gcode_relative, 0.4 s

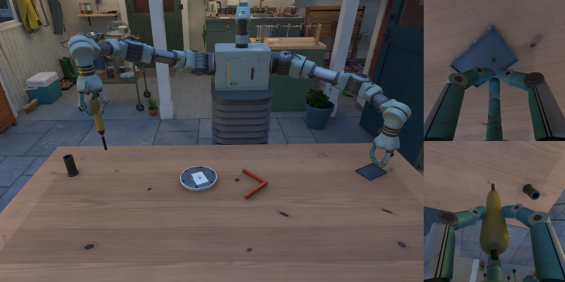R 487 -611 1070, 0 0 -100, -26 -97 0, 25, tips 0 -21 146, 18 9 145, -17 10 146. L 505 568 811, 0 0 -100, -33 94 0, 5, tips 0 12 145, 9 -5 145, -9 -5 145. Base. Camera 1531 -145 1545, -86 -1 -51, 0 100 -1

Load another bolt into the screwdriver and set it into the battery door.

T1 G91 G1 X0.0 Y0.0 Z0.0 A0.0 B0.0 C0.0 S10.3
T2 G91 G1 X0.3 Y0.9 Z-4.1 A0.0 B0.0 C0.0 S13.9
